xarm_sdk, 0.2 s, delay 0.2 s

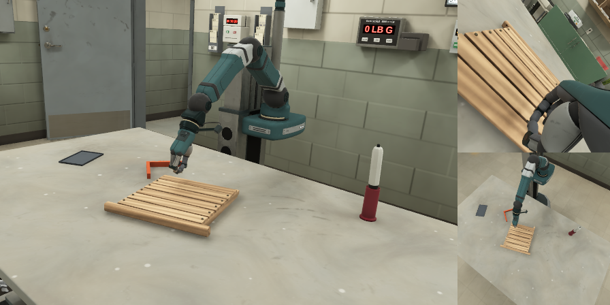R 137 -697 52, -10 -2 -99, 23 -97 0, 0, tips 18 40 106, 19 53 108, 7 44 67. Base. Camera 977 -1580 501, -57 77 -29, 79 60 6
arm.set_servo_cartesian([136.5, -697.1, 51.9, -179.8, 5.9, 13.3])
arm.set_gripper_position(0)
arm.move_thumb(17.9, 40.3, 105.9)
arm.move_index(18.9, 53.2, 107.6)
arm.move_middle(6.8, 43.5, 67.4)
base.move(0.0, 0.0, 0.0)

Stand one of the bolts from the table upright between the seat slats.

arm.set_servo_cartesian([149.3, -713.6, 34.7, -179.9, 7.5, 16.3])
arm.move_thumb(17.9, 39.3, 105.9)
arm.move_index(19.2, 51.0, 106.4)
arm.move_middle(6.8, 43.5, 69.0)
